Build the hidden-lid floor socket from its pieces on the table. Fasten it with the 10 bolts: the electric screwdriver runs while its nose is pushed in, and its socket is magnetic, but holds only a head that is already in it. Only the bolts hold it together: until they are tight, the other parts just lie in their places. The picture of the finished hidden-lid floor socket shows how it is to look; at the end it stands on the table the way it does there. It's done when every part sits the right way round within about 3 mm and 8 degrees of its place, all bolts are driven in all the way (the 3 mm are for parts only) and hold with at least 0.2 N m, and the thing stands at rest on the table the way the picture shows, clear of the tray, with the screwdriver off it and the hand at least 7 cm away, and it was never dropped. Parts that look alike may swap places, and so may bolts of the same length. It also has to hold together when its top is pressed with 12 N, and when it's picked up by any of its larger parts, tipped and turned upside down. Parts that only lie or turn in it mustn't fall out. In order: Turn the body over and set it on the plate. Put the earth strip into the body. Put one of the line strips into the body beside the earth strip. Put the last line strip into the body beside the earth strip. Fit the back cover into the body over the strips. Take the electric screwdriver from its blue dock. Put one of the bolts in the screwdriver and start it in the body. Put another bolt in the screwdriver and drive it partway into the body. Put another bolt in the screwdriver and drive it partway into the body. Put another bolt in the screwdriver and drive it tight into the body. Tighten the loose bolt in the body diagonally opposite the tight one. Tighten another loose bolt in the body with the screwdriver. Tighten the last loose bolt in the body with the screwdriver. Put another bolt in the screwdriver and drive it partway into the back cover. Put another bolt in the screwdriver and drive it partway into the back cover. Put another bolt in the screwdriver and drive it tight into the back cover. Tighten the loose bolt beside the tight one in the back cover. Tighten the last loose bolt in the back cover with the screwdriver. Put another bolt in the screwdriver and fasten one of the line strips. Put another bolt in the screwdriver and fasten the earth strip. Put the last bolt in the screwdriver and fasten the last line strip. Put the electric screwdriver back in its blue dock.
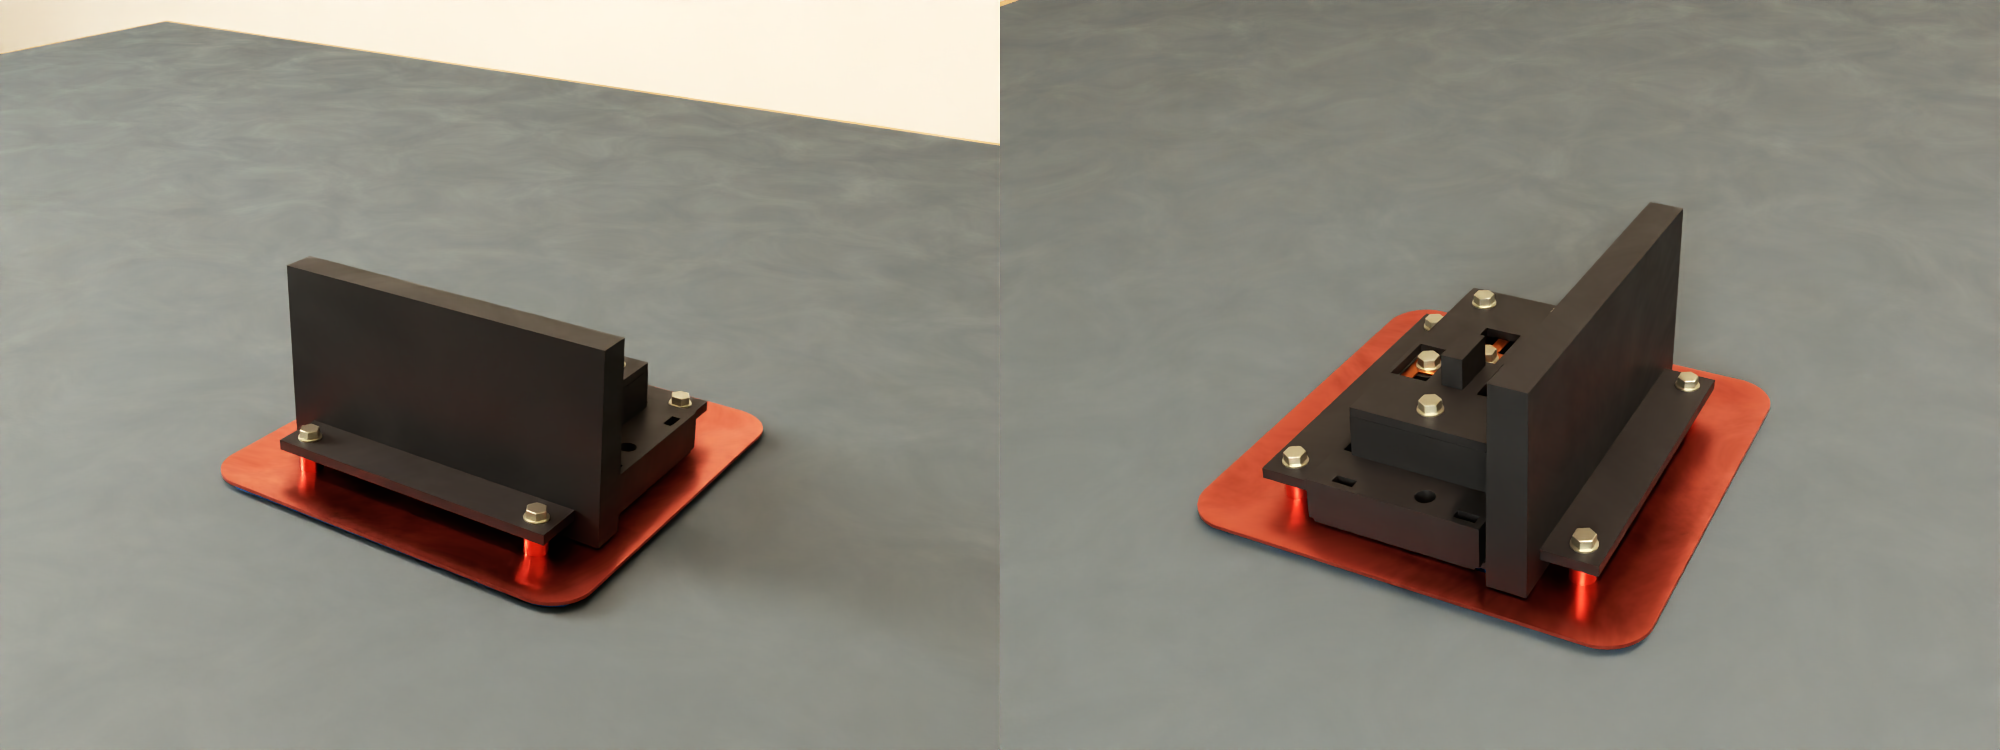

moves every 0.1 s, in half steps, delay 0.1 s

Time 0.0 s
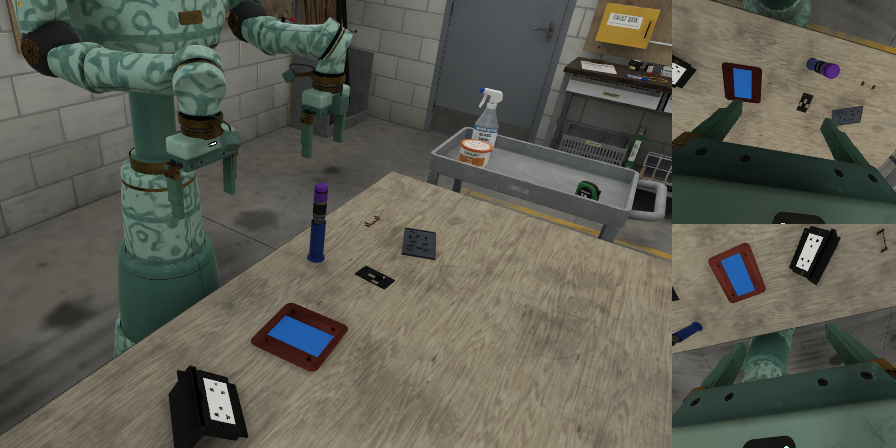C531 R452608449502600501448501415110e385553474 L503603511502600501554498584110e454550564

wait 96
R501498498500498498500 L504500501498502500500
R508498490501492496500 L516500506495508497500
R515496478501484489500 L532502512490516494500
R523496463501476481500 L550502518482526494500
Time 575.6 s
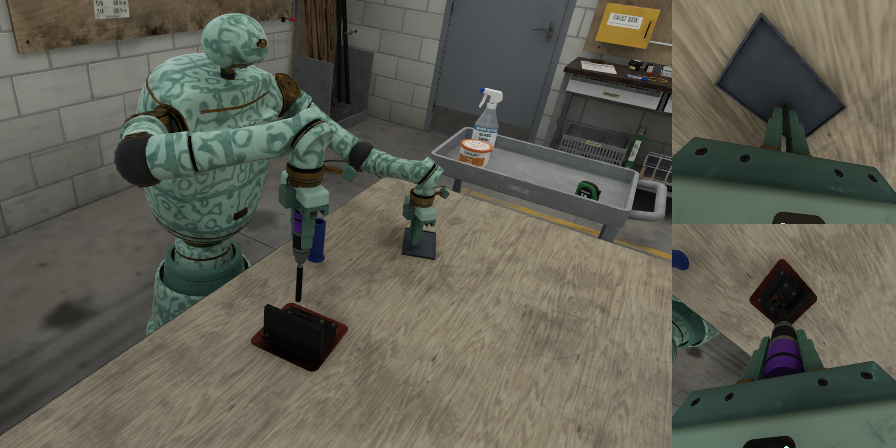C531 R493634462500600501550501414035e424593457 L574693563500600499534499406008e533652623

L498508500
L498506500
hold
hold
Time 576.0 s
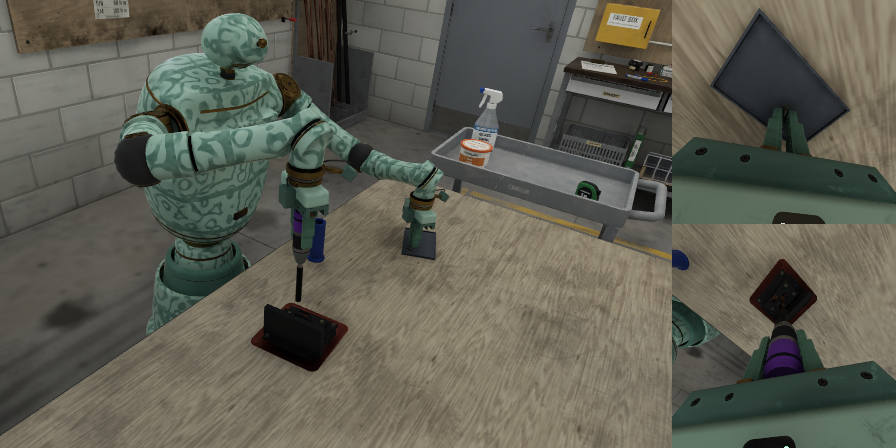C531 R493633462500600501550501414035e424593457 L574694563499600499534500406007e532653623

L500500500500500500493
hold
hold
L499500502
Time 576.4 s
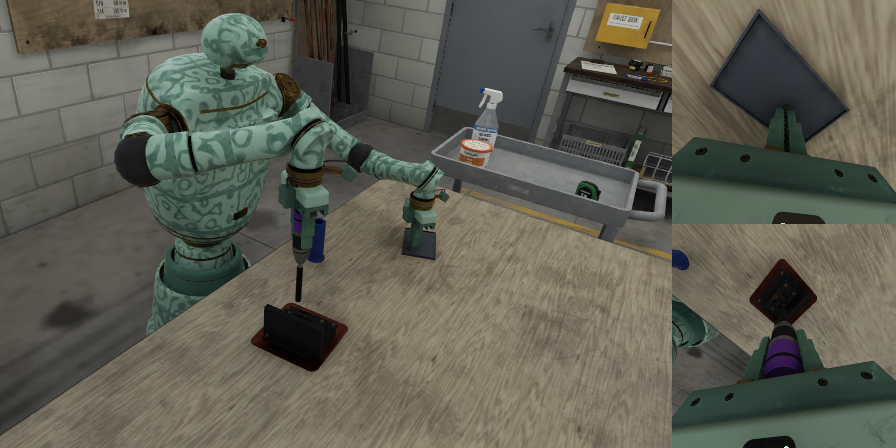C531 R493634462500600501550501414035e424593457 L574694563499600499534500406003e532653623

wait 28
R500496502500500500490
R499496504500502500500 L500494500
R500494506500504500500 L498484500498498500500
R501490510500508500500 L493472496497490503500
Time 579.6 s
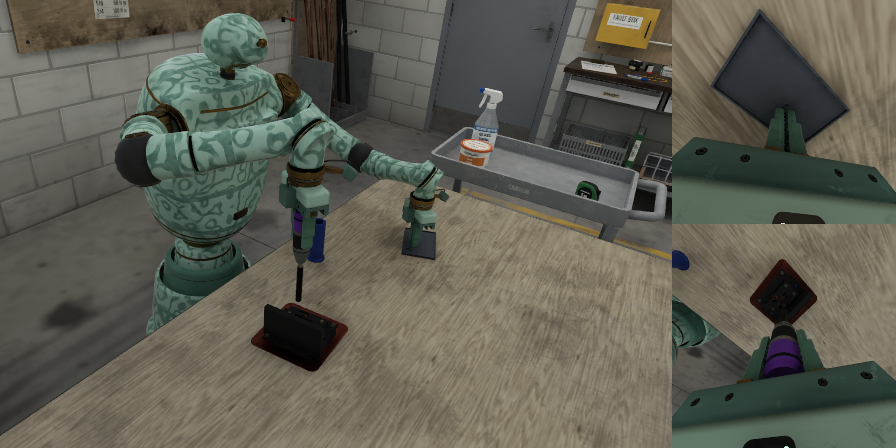C531 R493633462500600501550501413035e424593457 L574694563499600499534500406003e532653623

R500488515500514500500 L484468488494480508500
R501486518500516500500 L474472478491464515500
R501484520500520500500 L463474468489450521500
R503480526500524500500 L453478461489440528500e501498496
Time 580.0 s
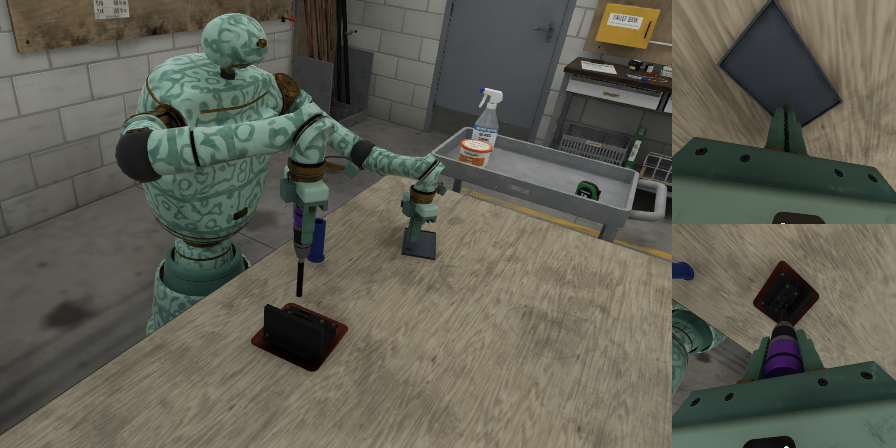C531 R493632465500600501542501409035e425590457 L571688560495600495548498412003e534650623

R503478528502526500500 L448482458488434532500
R502476532502530500500 L445484456491432535500
R503476536500534500500 L447482456493432539500
R503476536500534500500 L447480456496434542500
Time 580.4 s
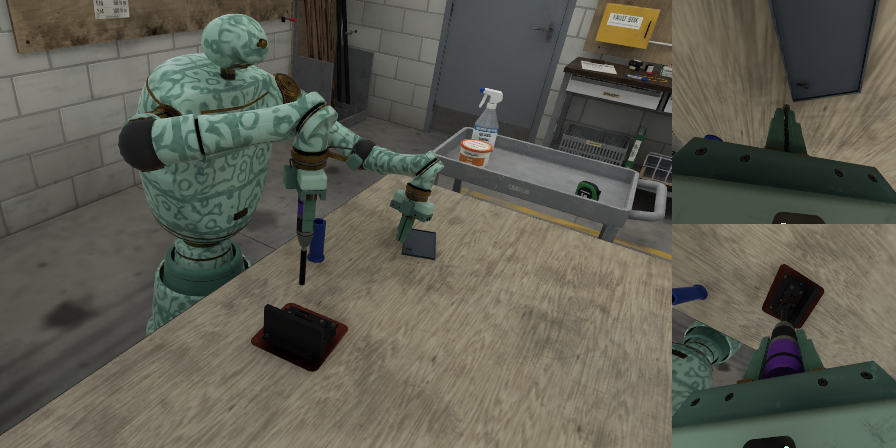C531 R494628471501600502523502403035e426586459 L561685552479596480583507445003e534650623

R505476536500534500500 L449480455499436546500
R505476536500534500500 L450480457502438547500e493510496
R505476536500534500500 L448480460505440550500
R503474536500534500500 L446480458508442554500
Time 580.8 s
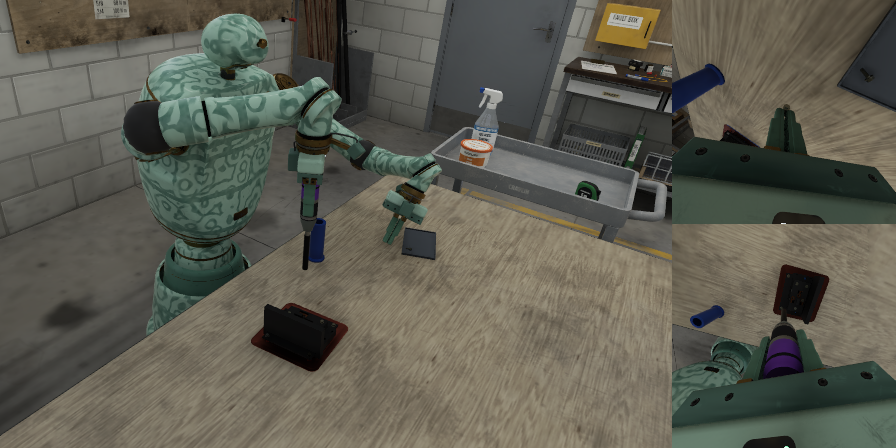C531 R496623480501600501497501400035e427579463 L550681542462586465593536489003e534651622

R503474536500534500500 L447480456510444555500
R503474536500532500500 L450480457513448557500
R503472536500532500500 L450480457515452558500
R503474536500534500500 L448480458518454561500
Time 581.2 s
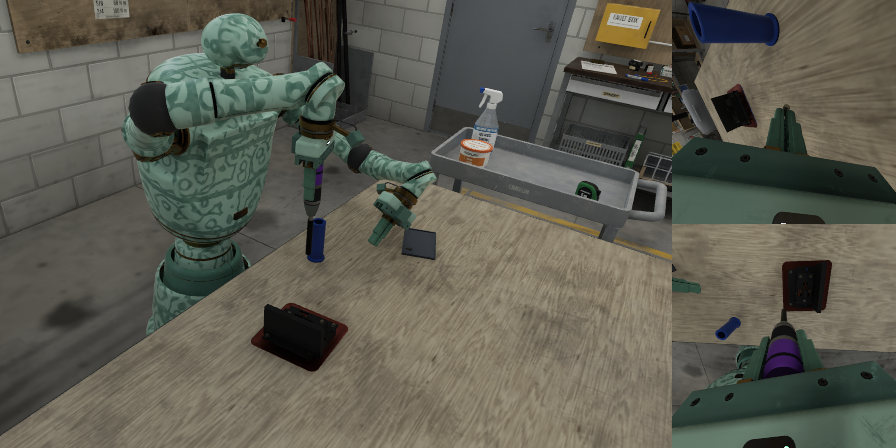C531 R497619488501600501472501404035e429572467 L539678534448570452567569528003e532653622

R503478534500532500500 L450480459520458561500
R504484530500528500500 L450480459520462563500e482522488
R503488526501524498500 L450480459523466564500
R501492520500520498500 L453478461526468568500
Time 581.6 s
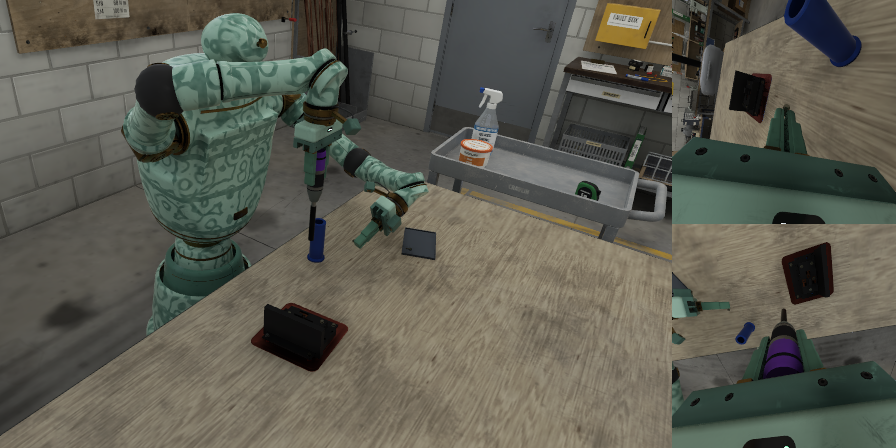C531 R499614495501600501449501414035e431566472 L527674525437551442517582554003e529657619

R500496516500516500500 L453476461526472568500
R502500514500514500500 L453476463526478570500
R501504512500510500500 L453476461529482571500
R500508506500506500500 L453478461529486571500
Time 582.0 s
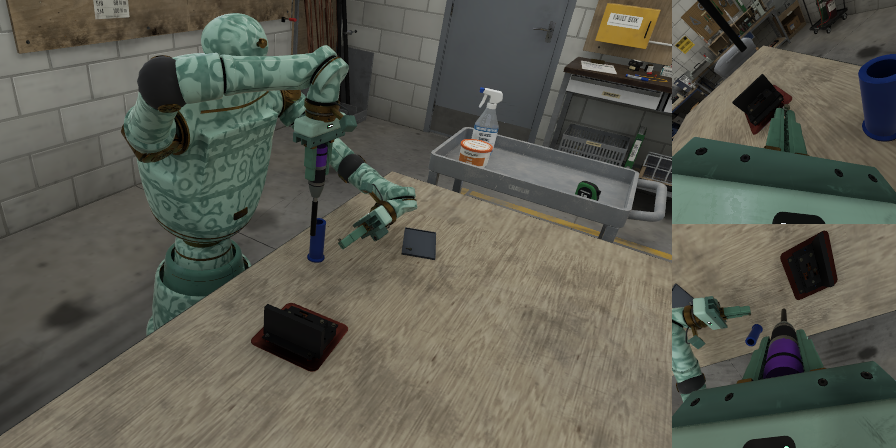C531 R500614499502600501438501421035e431564474 L516669516429528436465565567003e525661616

R499510502 L452478459528490569500
R498510500 L454478458527494563500
R500510500 L455478460525496558500
R500508500 L460482465517498541500
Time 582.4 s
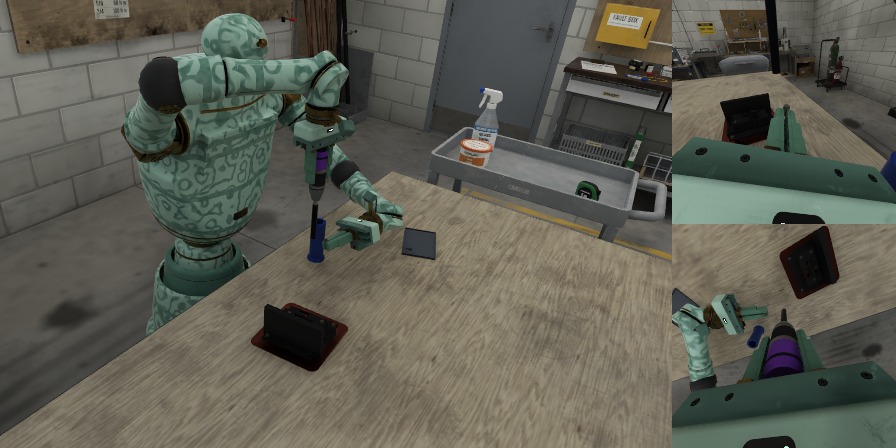C531 R500617499501600501436501423035e432565474 L505663507425504434436522574003e520664610

R499504502 L463488470509500527500
R499502502 L474492480505500513500
L487496491
R499498502 L493498498500500500500
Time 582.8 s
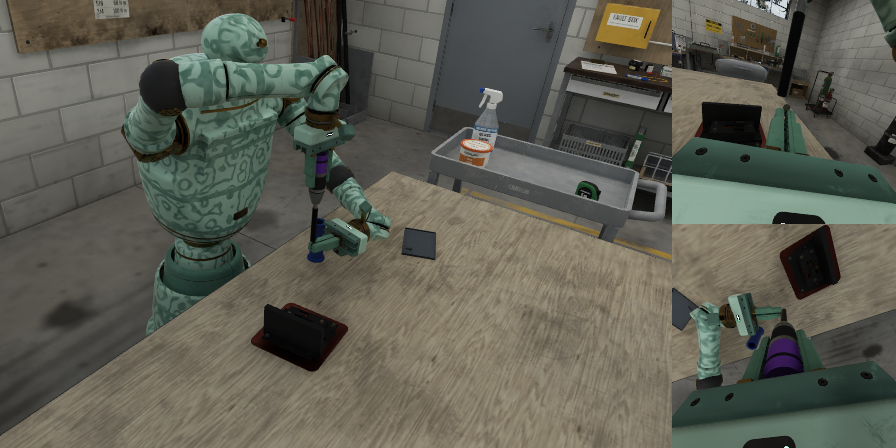C531 R500619499501600501436501423035e432565473 L498660500426493433433500574003e516666605

R498498500 L493498498
L493498498
R498498500 L496500499
L498500500
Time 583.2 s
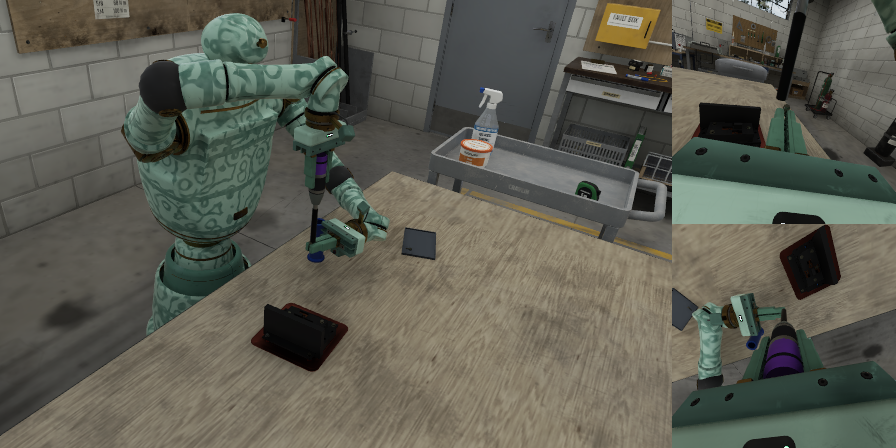C531 R500619499501600501436501423035e432566473 L496660500426493433433500574003e516666605

hold
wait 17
R497496503
R495498505
R494498508
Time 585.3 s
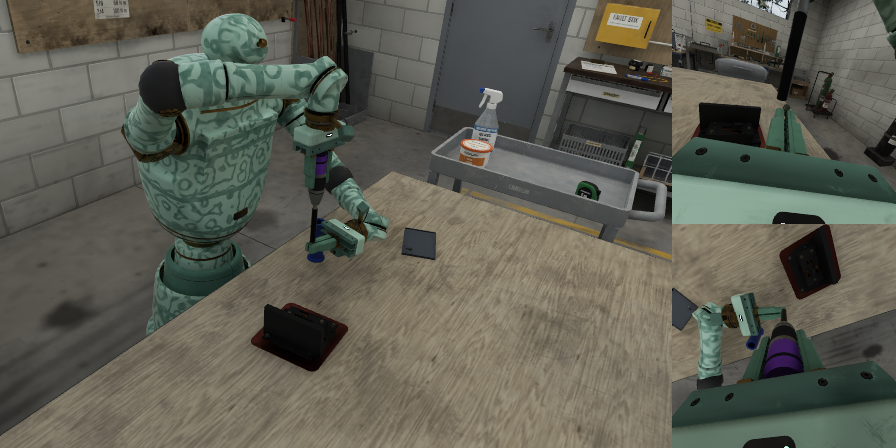C531 R500619500501600501436501423035e432566473 L496660499426493433433500574003e516666605

R494498510
R494500508
R495502505
R497504503 L498498500
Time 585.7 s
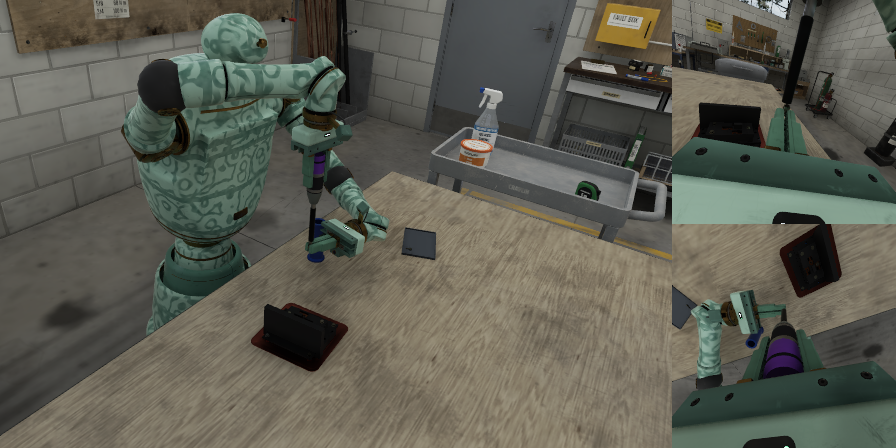C531 R499620501502600501436501423035e431565473 L496660500426493433433500574003e516666605

R499504502
L498498500501500498500
R500500502 L500498502505500495500
L500498502510500489500
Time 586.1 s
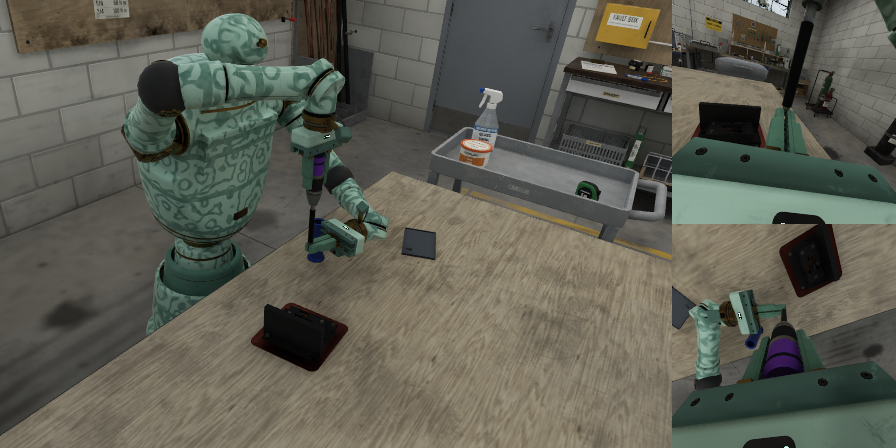C531 R499621501501600501436501423035e431566473 L496660499426494433433500574003e516666605

L501498504514500484500
R499498502 L501496504517500479500
L501498506519500479500
R499498502 L503498503518500481500
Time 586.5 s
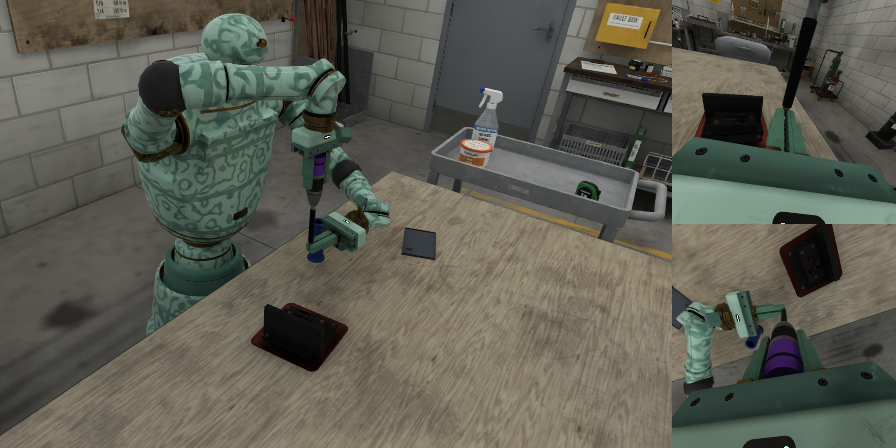C531 R499621501501600500436501423035e432566473 L497661500427513433433500574003e522661606

L502498501510500489500
hold
L499498502500500500500
hold
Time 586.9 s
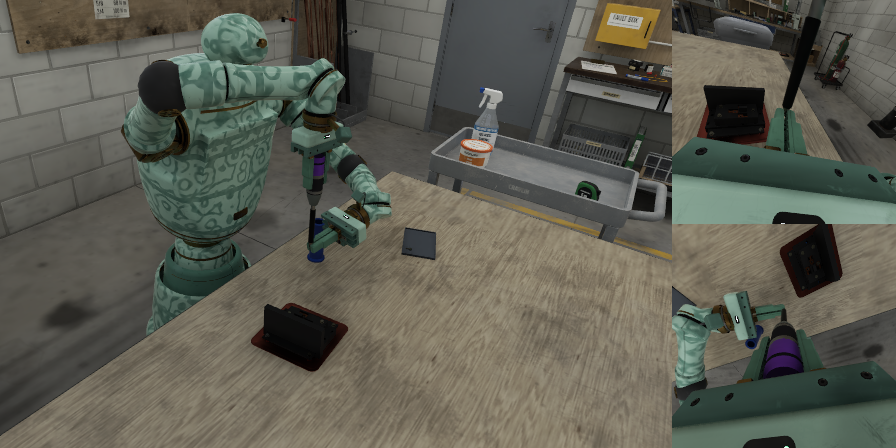C531 R499621501502600500436501423035e431566473 L497661500428522434433500574003e526656607

hold
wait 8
R499498502500496500500
R499498502500484500500
R499500502500468500500
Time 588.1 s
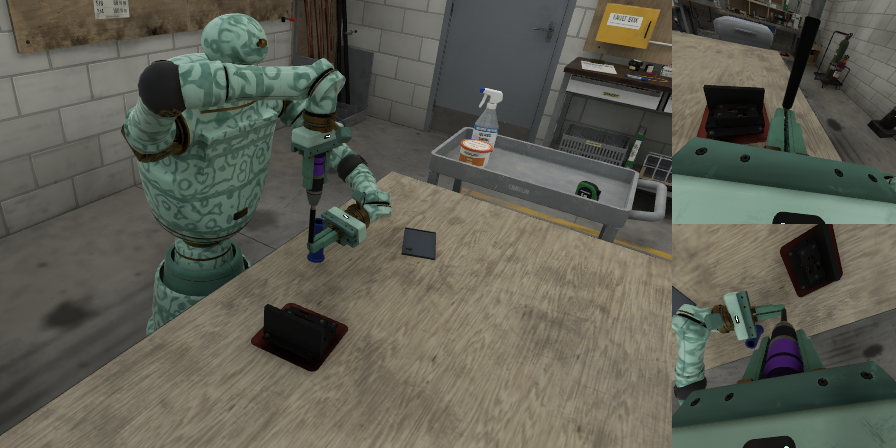C531 R499621502501600501437501422035e432566473 L497661500428522435433500574003e526656607

R498500500500452500500
R498498500500438500500
R498498500500428500500
R500496502500424500500
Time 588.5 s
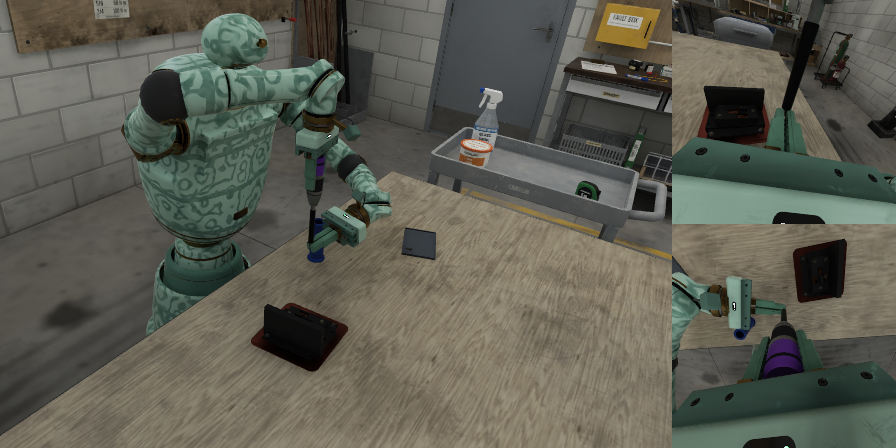C531 R498621501501600501467501406035e433570471 L497660500428522434433500574002e526656607

R500496502500422502500
R498498500502424501500e512536484
R498498500502432500500 Le495504497
R498498500502446500500
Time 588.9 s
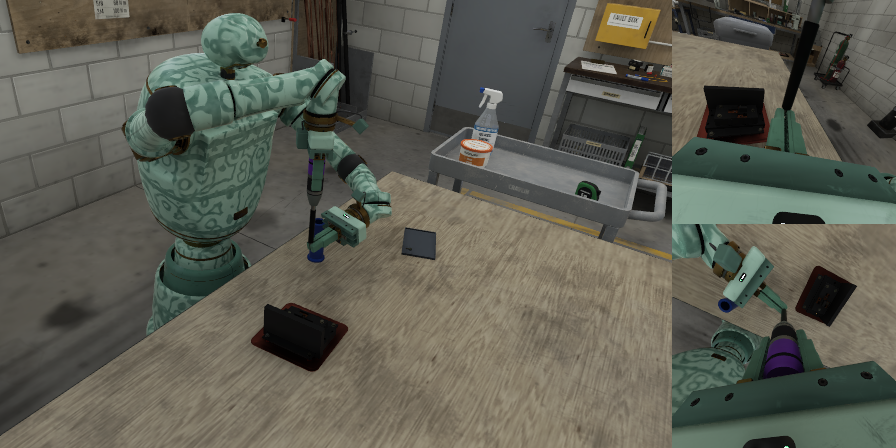C531 R497621501500600501524501403035e435576468 L497660501428522435433500574003e526656607

R499500502500472500500
hold
L498496500
hold
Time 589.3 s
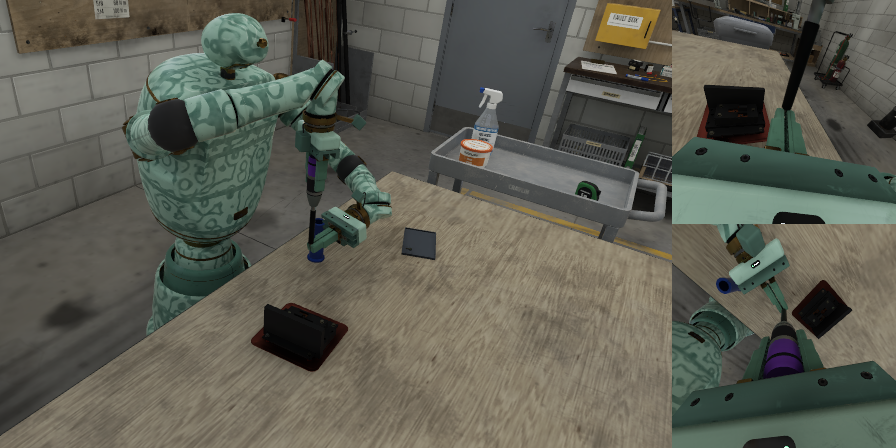C531 R497621500500600501548501412035e436580466 L497661501428522435433500574002e525657607

hold
hold
hold
hold
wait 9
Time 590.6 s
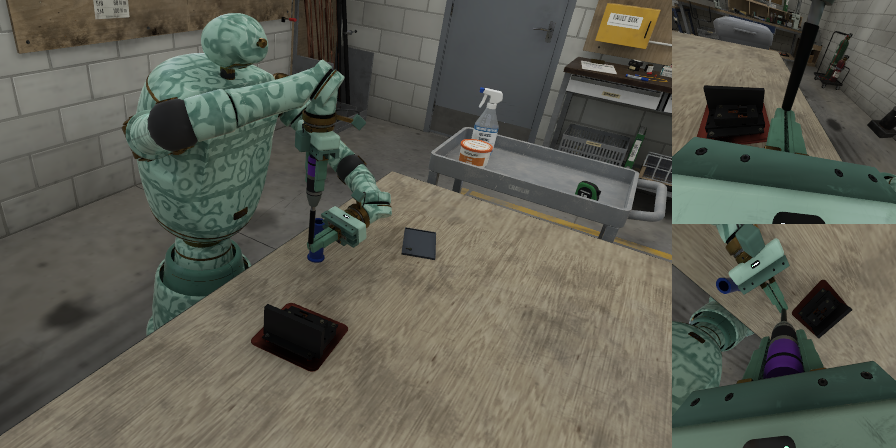C531 R497621500500600501547501412035e436579466 L497660500428522435433500574002e525657607

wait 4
L498500500500500500515
hold
hold
hold
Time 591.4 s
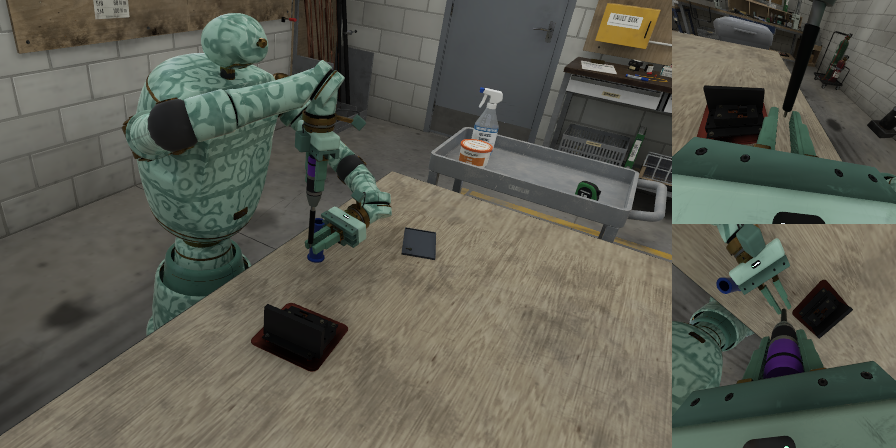C531 R497621500500600502547501412035e436580466 L497661500428522435433500574017e525657607

L501498504
L506496507
R498494500 L512496513500500498500
R498492500 L522494521496502493500
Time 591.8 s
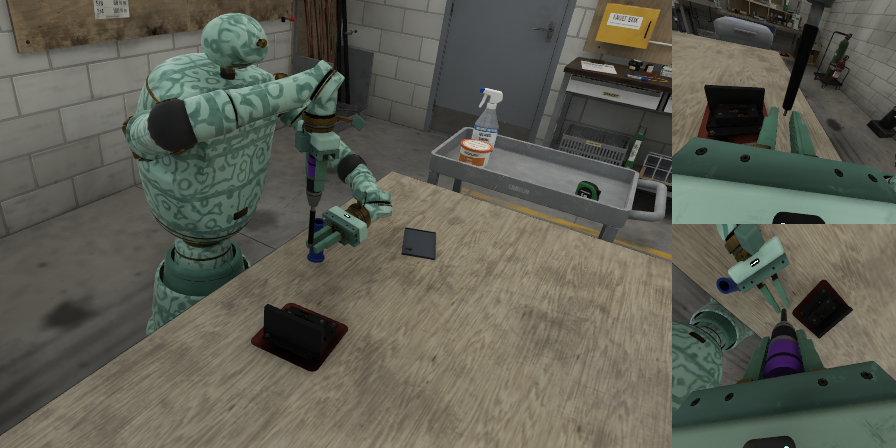C531 R497621500500600502547501412035e436580466 L498660501428522435433500574017e525657607

R498490500 L530496527492506486500
R498488500 L535500532485510473500
R500490500 L538508536477512458500
R501492496 L536514534472518447500
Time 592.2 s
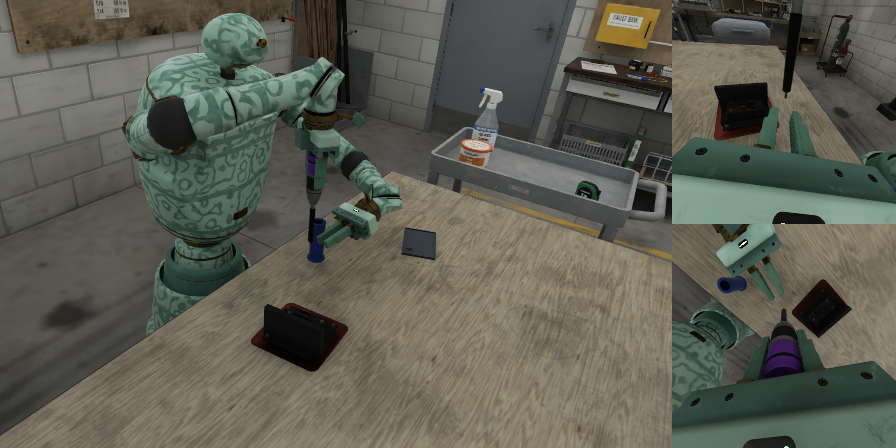C531 R497620500500600502547501412035e436579467 L505661507429528436438517577017e528655611

R500494492 L535516532468524440496
R499496488 L537518532468528438500
R498498484 L537520532468530438500
R499500480 L537518532468532440500
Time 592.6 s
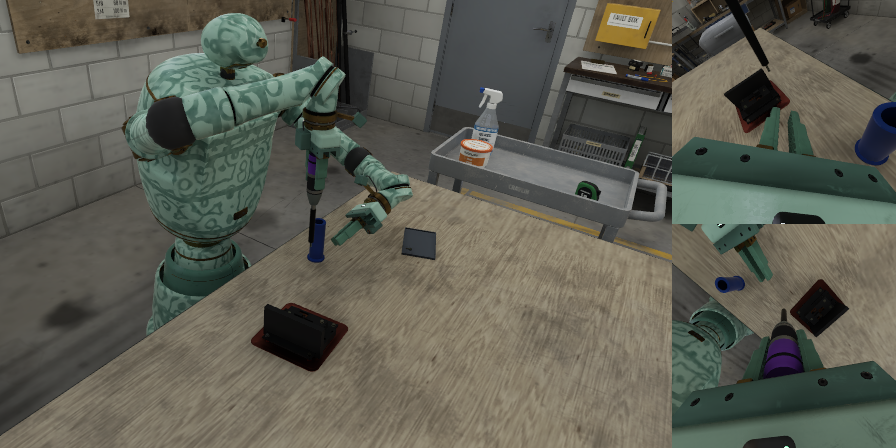C531 R497619498500600502547501412035e436579466 L514666514433544440469557576013e531653615

R500504475 L537518532470536440500
R499510471 L535518532470540442500
R498514469 L535518532472542441500
R496516470 L535518532475544442500
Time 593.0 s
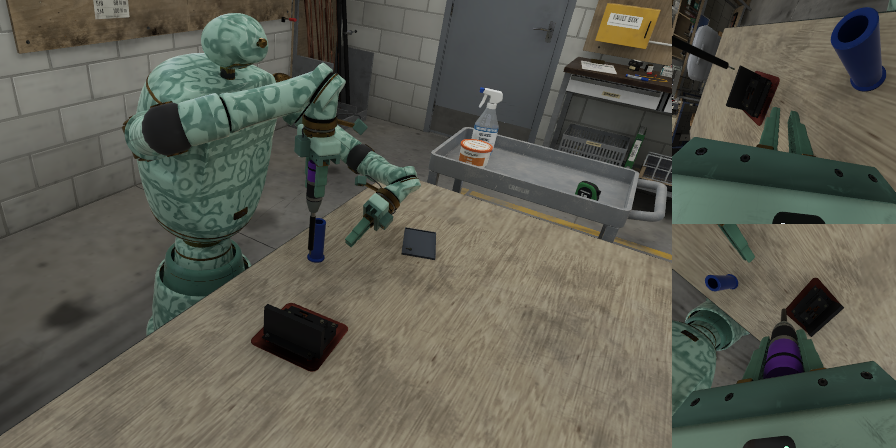C531 R497621493500600502547501412035e434581465 L522670520440558445512575565013e532652617

R496518468 L536516534476546446500
R497518466 L536516534476548448500
R499518465 L537516532478552448500
R499518465 L538516534481554449500
